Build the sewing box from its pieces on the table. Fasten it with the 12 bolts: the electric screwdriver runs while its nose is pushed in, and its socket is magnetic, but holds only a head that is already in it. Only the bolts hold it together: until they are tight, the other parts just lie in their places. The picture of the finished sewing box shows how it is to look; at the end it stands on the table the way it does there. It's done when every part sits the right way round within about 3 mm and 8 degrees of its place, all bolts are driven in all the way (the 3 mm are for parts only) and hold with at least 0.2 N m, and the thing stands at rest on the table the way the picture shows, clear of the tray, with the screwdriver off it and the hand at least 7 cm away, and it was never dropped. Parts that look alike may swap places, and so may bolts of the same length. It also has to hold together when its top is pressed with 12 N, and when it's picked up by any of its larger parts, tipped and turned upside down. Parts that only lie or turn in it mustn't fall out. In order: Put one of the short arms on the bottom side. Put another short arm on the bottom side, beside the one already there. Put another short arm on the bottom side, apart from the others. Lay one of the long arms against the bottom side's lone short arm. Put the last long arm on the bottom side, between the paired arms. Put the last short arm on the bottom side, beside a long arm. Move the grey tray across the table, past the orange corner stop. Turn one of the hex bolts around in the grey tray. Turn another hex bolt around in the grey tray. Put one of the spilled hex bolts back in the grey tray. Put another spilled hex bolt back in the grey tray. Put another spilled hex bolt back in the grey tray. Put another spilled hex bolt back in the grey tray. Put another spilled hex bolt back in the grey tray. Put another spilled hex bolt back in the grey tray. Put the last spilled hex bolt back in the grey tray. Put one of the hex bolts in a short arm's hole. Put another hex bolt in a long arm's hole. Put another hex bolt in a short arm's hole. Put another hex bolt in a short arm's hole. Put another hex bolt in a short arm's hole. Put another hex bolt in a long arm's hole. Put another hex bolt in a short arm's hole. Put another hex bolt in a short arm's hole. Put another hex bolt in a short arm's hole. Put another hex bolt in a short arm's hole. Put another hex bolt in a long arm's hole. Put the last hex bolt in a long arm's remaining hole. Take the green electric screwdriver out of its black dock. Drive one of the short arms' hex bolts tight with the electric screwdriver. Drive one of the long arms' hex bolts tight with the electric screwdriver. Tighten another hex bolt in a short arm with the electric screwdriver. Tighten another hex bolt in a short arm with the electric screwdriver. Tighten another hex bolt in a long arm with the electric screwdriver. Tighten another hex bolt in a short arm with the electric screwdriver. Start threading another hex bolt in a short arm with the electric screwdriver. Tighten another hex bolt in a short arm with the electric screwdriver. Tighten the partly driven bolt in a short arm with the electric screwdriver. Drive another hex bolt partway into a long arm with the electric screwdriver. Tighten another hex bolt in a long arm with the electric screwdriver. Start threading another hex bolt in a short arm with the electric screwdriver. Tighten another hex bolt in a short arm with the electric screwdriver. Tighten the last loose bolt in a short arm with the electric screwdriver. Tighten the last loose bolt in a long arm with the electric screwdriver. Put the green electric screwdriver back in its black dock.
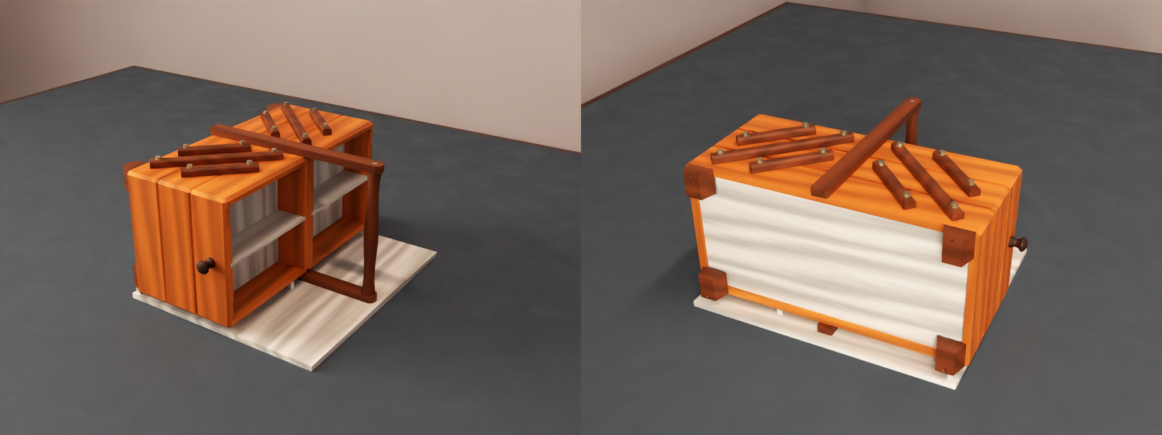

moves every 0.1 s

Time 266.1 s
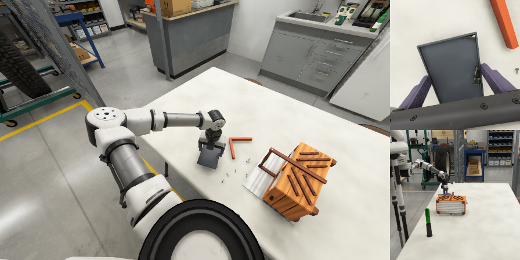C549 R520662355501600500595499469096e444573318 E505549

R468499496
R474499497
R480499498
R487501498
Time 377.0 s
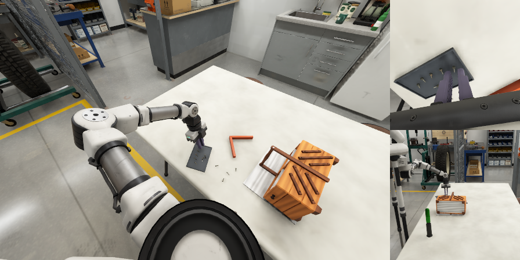C549 R510662364525595482558500581012e439570314 E505549

R511482491500509500500
R516485487500513500500
R519488485501517500500
R522491485501519500500
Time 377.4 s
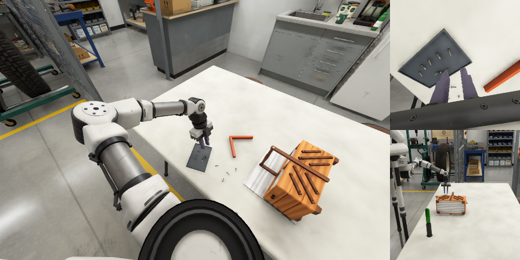C549 R516655360521595479572499570022e442566316 E505549

R523493483500519501500
R523495483500519501500
R522496482501520501500
R522497483501519500500e514502511
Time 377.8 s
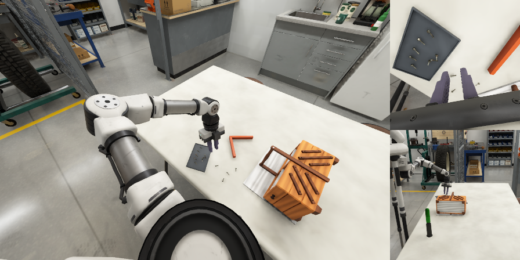C549 R526653353514596475588500547022e448564321 E505549

R522498483501519500500
R523499483500519500500
R523499482500519500500
R523501482501519500500
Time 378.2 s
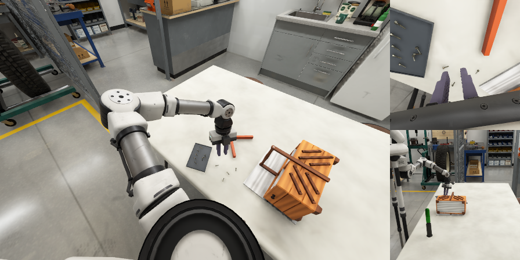C549 R535652346506596473598500521022e454564326 E505549

R523503483501519500500
R524505483501519500500
R523506483501519500500
R521507484501517500500
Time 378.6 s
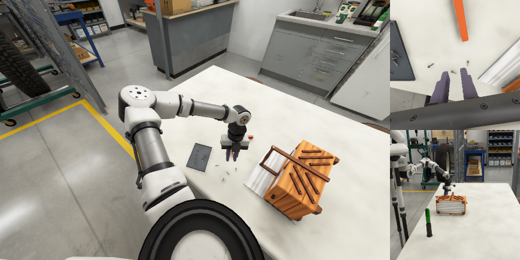C549 R545654339499596474600500494022e464565331 E505549

R517509486500515500500
R513511489500510500500
R510512492500506500500
R507509496
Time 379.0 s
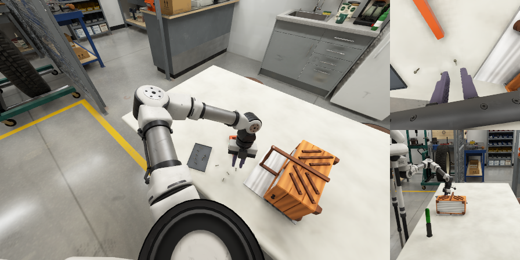C549 R550657334495596474598500479022e471568335 E505549

R503507499500501500500
hold
hold
hold
hold
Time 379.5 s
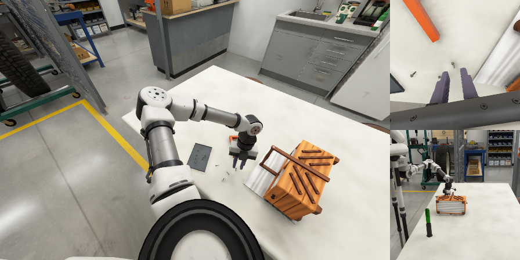C549 R551660333494596474597500477022e472569335 E505549

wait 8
R500501500500500500496
R500502500500499500500
R499504500500496500500
R499505500500493500506
